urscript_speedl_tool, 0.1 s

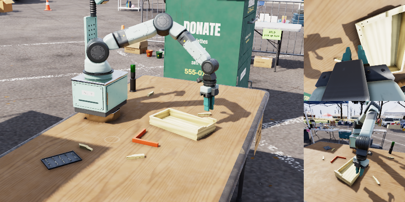R 312 668 1774, 3 100 -3, -75 1 -66, 23. Camera 770, 1 34 94, 100 -2 0

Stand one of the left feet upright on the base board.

speedl(in_tool([-0.177, -0.125, 0.015, -0.09, 0.24, 0.74]), a=5)
rq_move(83)
